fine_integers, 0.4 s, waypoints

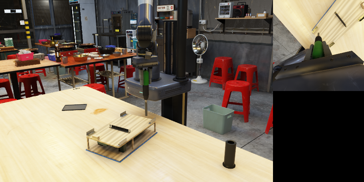R 248 213 1029, 1 1 -100, 97 -23 0, 30. Base. Camera 979 1099 1332, -58 -76 -29, -79 61 -3
24787,21285,102893,-24568,-19515,-175,2979,0,0,0

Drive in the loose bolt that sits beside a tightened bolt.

24222,23494,102693,-19742,-24238,-198,0,-57,-6,0
